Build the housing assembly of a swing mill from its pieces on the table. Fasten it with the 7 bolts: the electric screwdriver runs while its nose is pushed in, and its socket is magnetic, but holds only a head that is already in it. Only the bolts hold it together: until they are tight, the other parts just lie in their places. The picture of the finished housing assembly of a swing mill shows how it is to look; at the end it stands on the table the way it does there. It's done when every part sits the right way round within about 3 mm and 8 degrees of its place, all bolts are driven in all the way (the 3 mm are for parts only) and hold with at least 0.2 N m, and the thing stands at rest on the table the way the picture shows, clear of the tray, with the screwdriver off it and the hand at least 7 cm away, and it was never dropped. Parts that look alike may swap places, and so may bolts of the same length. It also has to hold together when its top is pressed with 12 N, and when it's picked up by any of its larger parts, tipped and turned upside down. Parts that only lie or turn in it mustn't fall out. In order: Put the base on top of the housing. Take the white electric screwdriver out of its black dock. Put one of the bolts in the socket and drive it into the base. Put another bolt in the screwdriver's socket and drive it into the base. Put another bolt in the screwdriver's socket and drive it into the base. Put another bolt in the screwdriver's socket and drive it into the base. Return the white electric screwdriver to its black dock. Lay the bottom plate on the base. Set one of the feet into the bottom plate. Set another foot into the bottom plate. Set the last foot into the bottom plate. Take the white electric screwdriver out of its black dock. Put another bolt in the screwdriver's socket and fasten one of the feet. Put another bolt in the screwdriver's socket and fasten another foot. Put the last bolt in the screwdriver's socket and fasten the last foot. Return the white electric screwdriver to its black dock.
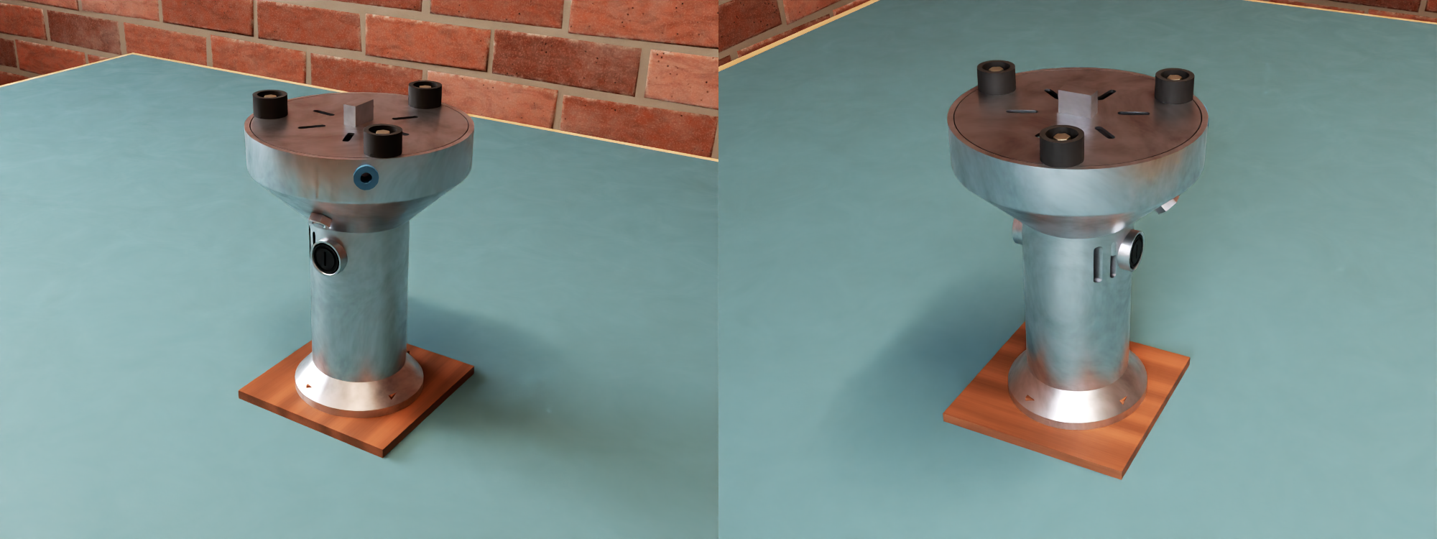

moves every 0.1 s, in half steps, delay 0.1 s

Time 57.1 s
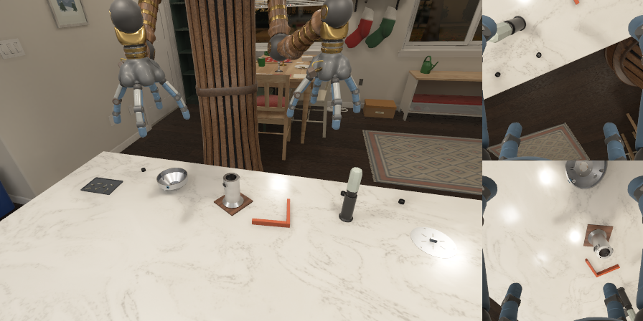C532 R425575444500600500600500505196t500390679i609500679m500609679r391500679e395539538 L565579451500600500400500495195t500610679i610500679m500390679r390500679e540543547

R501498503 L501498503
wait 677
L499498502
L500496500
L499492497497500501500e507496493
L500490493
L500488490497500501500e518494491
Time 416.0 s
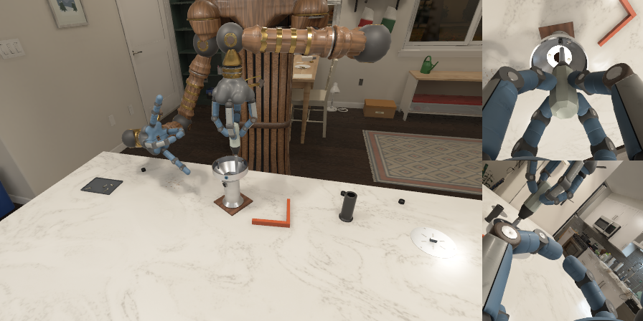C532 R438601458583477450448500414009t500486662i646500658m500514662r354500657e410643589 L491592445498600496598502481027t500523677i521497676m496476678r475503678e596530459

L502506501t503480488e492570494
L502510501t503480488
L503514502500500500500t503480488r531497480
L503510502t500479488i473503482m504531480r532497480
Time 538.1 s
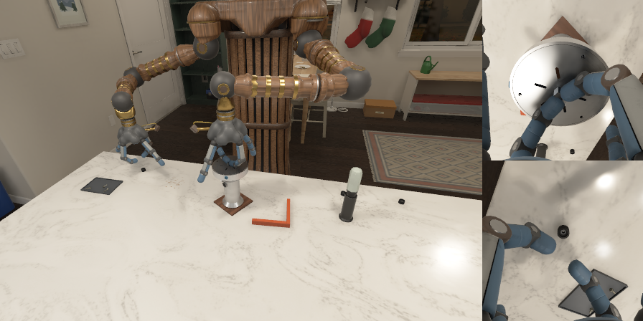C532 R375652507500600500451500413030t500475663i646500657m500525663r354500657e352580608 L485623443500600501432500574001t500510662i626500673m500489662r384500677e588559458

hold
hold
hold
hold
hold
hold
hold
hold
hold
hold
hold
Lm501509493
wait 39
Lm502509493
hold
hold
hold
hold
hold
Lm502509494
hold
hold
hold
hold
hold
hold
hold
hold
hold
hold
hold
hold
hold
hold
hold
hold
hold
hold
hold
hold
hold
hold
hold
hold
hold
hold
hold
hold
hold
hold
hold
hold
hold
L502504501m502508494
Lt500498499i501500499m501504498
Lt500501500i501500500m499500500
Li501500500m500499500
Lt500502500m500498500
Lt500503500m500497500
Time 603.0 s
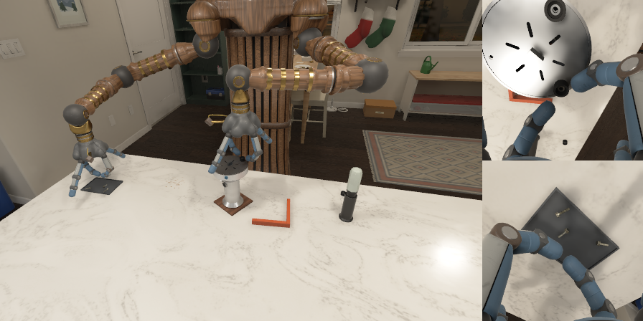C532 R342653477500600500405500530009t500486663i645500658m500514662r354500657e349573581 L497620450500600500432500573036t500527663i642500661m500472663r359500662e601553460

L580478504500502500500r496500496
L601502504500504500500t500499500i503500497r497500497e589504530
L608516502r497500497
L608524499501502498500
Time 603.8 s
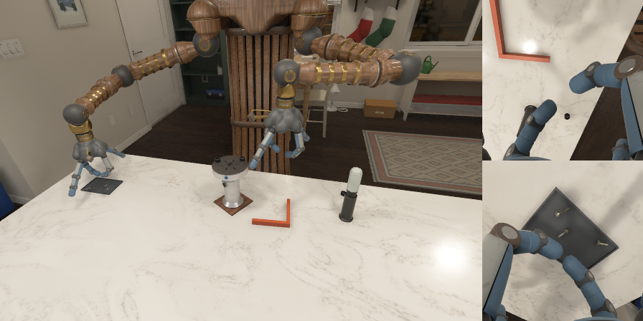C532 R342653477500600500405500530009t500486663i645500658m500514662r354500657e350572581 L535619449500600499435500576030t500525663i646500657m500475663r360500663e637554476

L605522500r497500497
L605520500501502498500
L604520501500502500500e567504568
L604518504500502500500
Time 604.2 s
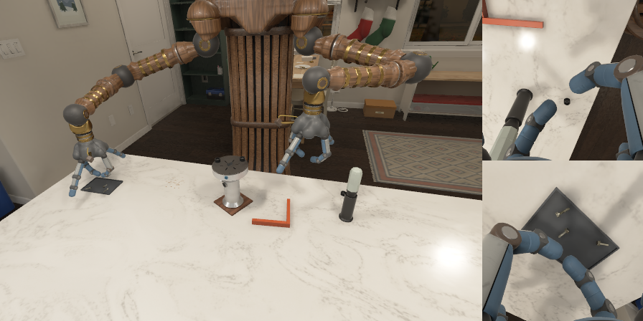C532 R342653477500600500405500530009t500486663i645500658m500514662r354500657e350573581 L555624449500600500436500577030t500525663i646500657m500475663r355500659e654557491

L603516506500502500500
L603520506501502498500e552502570
L601528504501502498500
L585546500498502499500
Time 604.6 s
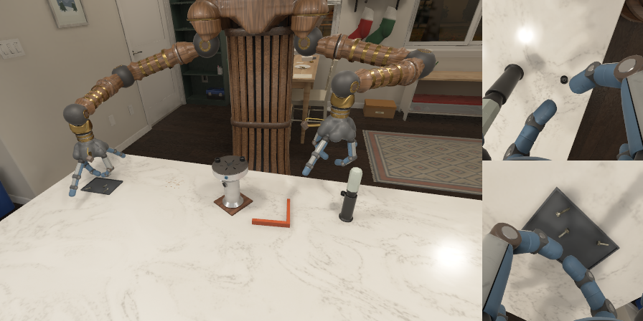C532 R342653477500600500405500530009t500486663i645500658m500514662r354500657e350573581 L580629450499600500438499579030t500525663i646500657m500475663r354500657e668558508

L566568497498502499500e518526541
L538576497
L514572497
L501558498
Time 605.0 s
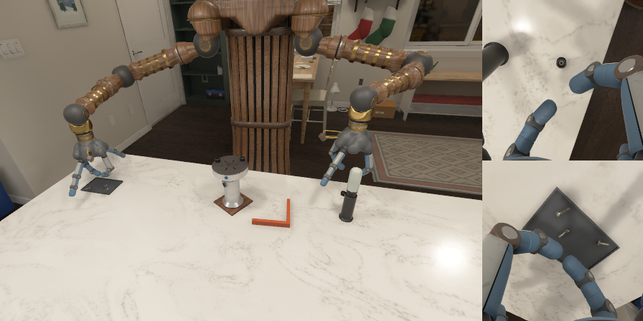C532 R342653477500600500405500530009t500486663i645500658m500514662r354500657e350573581 L595642449499600500439499580030t500525663i646500657m500475663r354500657e673563518

L501540498498502499500
L500520500
L499506502500500500500
hold
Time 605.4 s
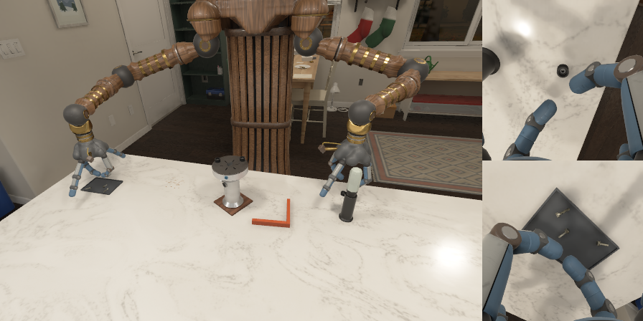C532 R342653477500600500405500530009t500486663i645500658m500514662r354500657e350573581 L595652449500600500440500580030t500525663i646500657m500475663r354500657e672569519

L502498501
hold
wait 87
L501508503e497500493
L498520503
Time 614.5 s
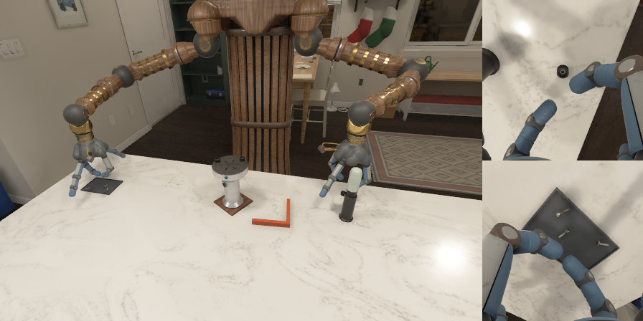C532 R342653477500600500405500530009t500486663i645500658m500514662r354500657e350573581 L595652449500600500440500580030t500525663i646500657m500475663r354500657e672569518

L499534504
L501544506
L502546504
L499540502e492518497
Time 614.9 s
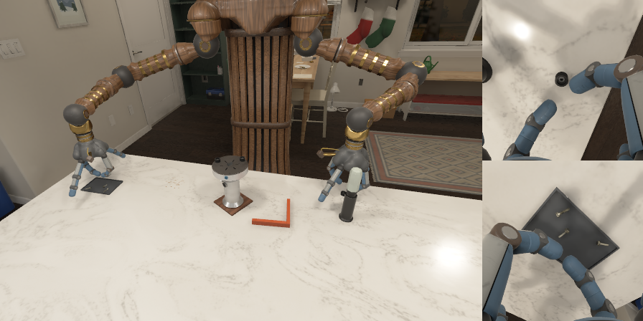C532 R342653477500600500405500530009t500486663i645500658m500514662r354500657e349573581 L595659449500600500440500580030t500525663i646500657m500475663r354500657e671572519

L499532502
L502526501
L502520501
L501512503
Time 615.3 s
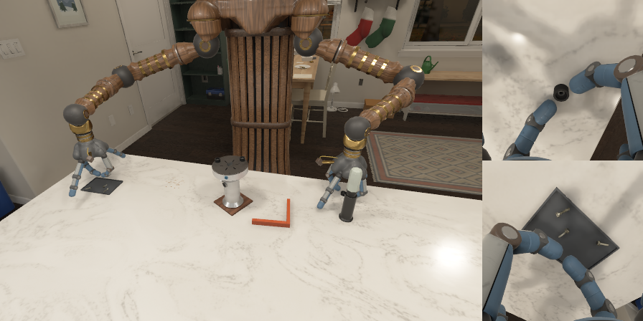C532 R342653477500600500405500530009t500486663i645500658m500514662r354500657e349573581 L594667449500600501440500580030t500525663i646500657m500475663r354500657e670576519

L501506503
hold
Lt500499501m500501501
Lt500496501m500504501
hold
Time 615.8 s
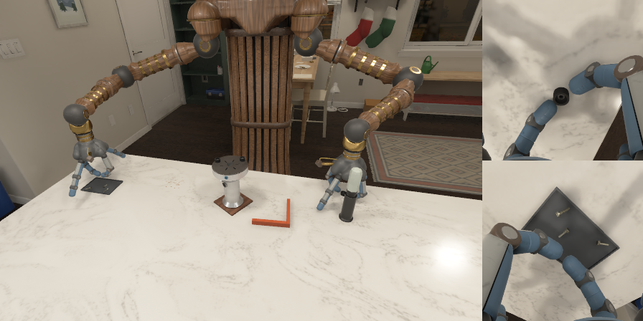C532 R342653477500600500405500530009t500486663i645500658m500514662r354500657e349573581 L594668449500600500440500580029t500524662i646500657m500475662r354500657e669577519

Lt500496501m500504501
Lt500496501m500504501
Lt500496501m500504501
Lt500501500m500500501
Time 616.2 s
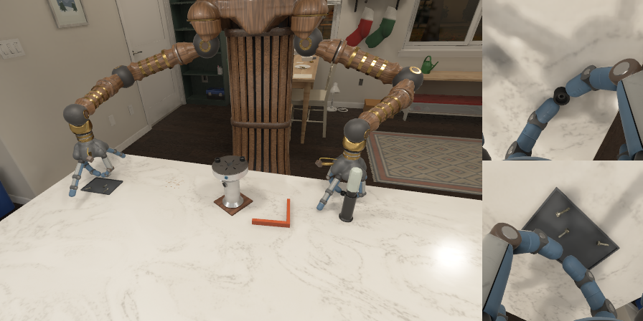C532 R342653477500600500405500530009t500486663i645500658m500514662r354500657e350573581 L594668449500600500440500580018t500518662i646500657m500480662r354500657e669577519

Lt500500499i496500503m500502498r503500503
Li493500506r507500506
Lt500498500i492500506m500502499r507500506
Li494500505m500502500
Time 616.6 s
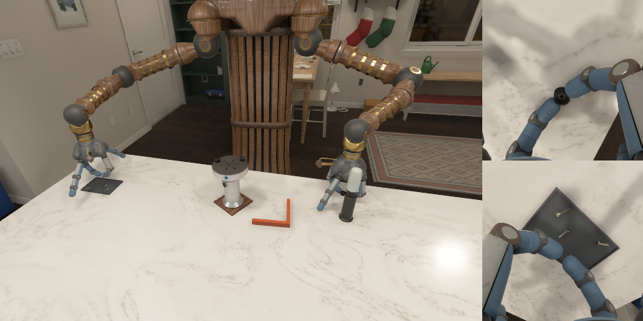C532 R342653477500600500405500530009t500486663i645500658m500514662r354500657e349573581 L594668449500600500440500580017t500518661i643500660m500481661r356500660e669577519

Li493500505r505500504
Lr505500504
Li493500505
hold
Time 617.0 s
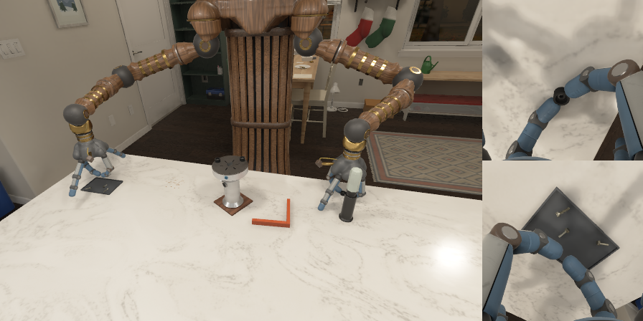C532 R342653477500600500405500530009t500486663i645500658m500514662r354500657e349573581 L594668449500600500440500580016t500517662i638500664m500481662r363500665e669577519

hold
hold
Lr500500499
hold
Lr501500500
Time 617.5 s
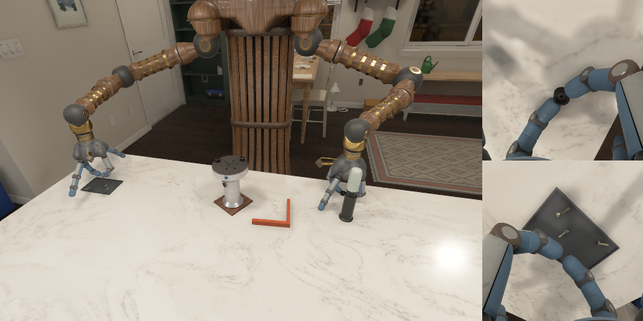C532 R342653477500600500405500530009t500486663i645500658m500514662r354500657e349573581 L594668449499600500440500580016t500517662i637500665m499481662r366500667e670577520

Lr502500502
hold
hold
Lr501500500
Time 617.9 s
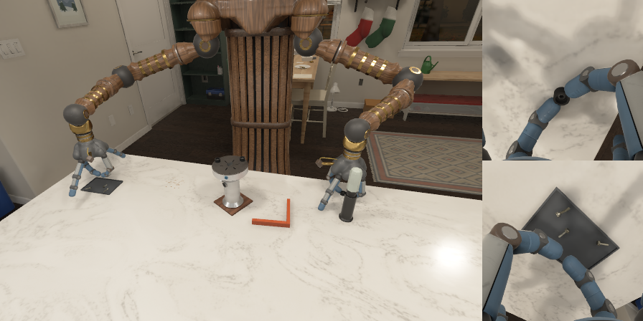C532 R342653477500600500405500530009t500486663i645500658m500514662r354500657e349573581 L594668449499600499440500580016t500517662i637500665m499481662r368500668e670577520

Lr499500499
Lr500500499
hold
Lr501500501
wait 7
L502496501
L501482498m501502500
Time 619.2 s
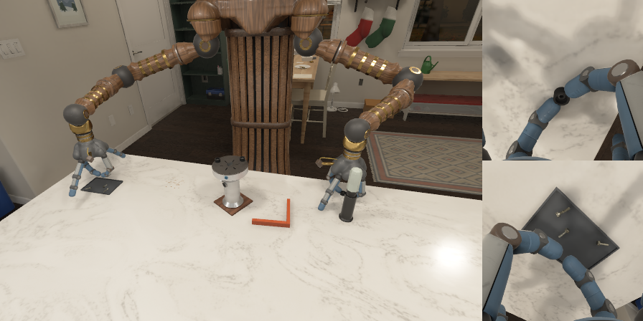C532 R342653477500600500405500530009t500486663i645500658m500514662r354500657e349573581 L594668449499600499440500580016t500517662i637500665m499481662r369500669e670577520

L501460498i495500503m501503499
L500438500e504466488
L499420502500498500500m500503498
L499408502t500498499e508450488
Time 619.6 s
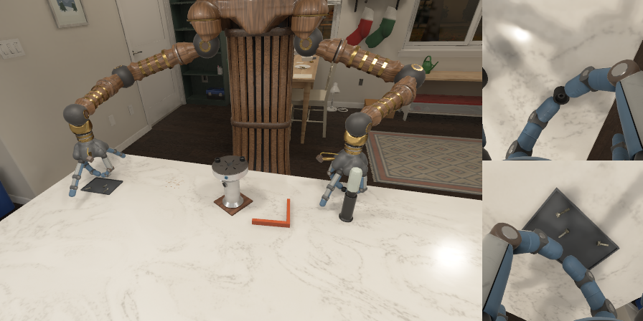C532 R342653477500600500405500530009t500486663i645500658m500514662r354500657e350573581 L594660449500600500440500580017t500517663i631500668m500481663r369500669e670573519

L492404502
L476404500501498498500
L452418496e481462450
L425438492502498501500
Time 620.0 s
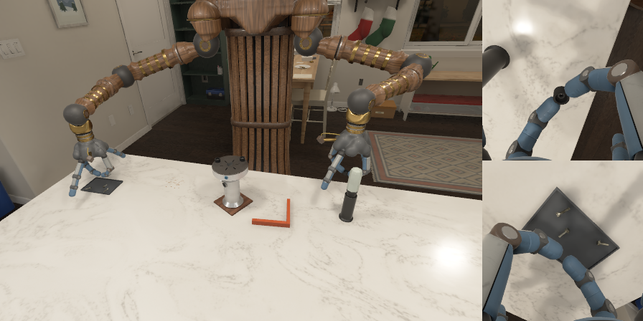C532 R342653477500600500405500530009t500486663i645500658m500514662r354500657e350573581 L592640449500600499439501579016t500517663i631500668m500482662r369500669e672563516

L410454486502498501500
L405466486500498500500e443488417
L403474486500498500500
L399476484500498500500
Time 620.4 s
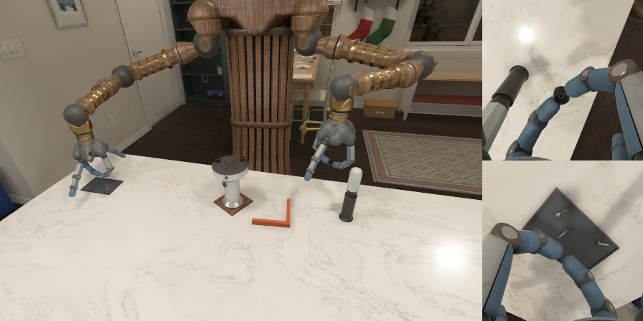C532 R342653477500600500405500530009t500486663i645500658m500514662r354500657e350573581 L573629446500600500437500578016t500517663i631500668m500482662r369500669e662558500

L399476481e424490420
L403476482499498502500
L404474484499498502500
L403474486499498502500e418488439
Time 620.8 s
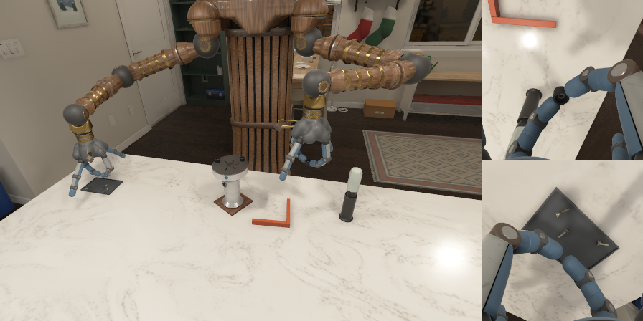C532 R342653477500600500405500530009t500486663i645500658m500514662r354500657e349573581 L551624442501600500436500577016t500517663i631500668m500482662r369500669e647556484

L404476484499498502500
L402478481499498502500
L402482481499498502500e407490448
L402480483499498502500
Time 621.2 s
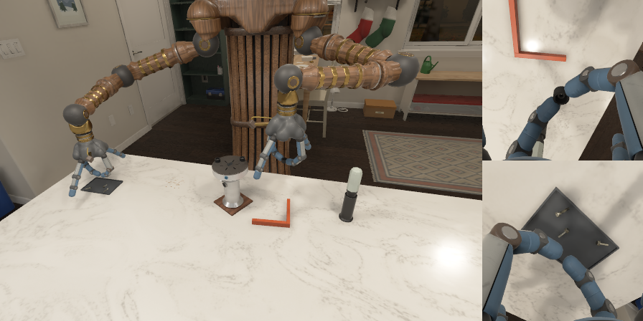C532 R342653477500600500405500530009t500486663i645500658m500514662r354500657e350572581 L529619438501600500435500576016t500517663i631500668m500482662r369500669e628554471

L403478486499498502500
L404476487499498502500e405486466
L407482487m499503499
L411484485499498502500
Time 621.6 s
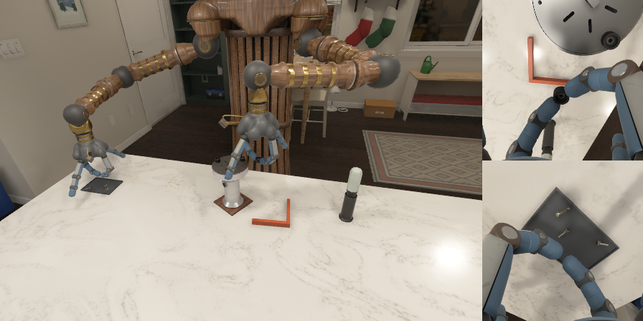C532 R342653477500600500405500530009t500486663i645500658m500514662r354500657e349573582 L507614434501600501433500574016t500517663i631500668m500482662r369500669e607550462

L418492485e413492481
Re503498492 L426500488m500503498
L444514493497498501500
L473530496
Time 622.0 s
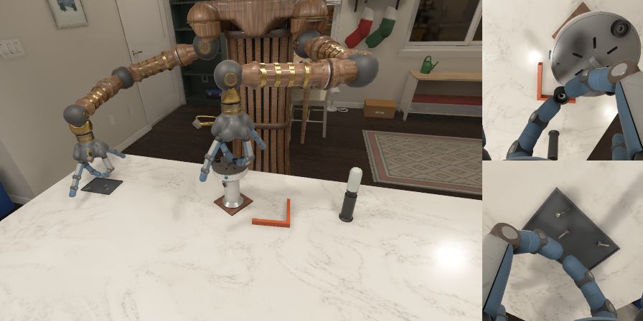C532 R342653477500600500405500530009t500486663i645500658m500514662r354500657e349574582 L488613430501600501432500574016t500517663i631500668m499482663r369500669e589548458

L494544498
L501534498
L503520499
L503508502
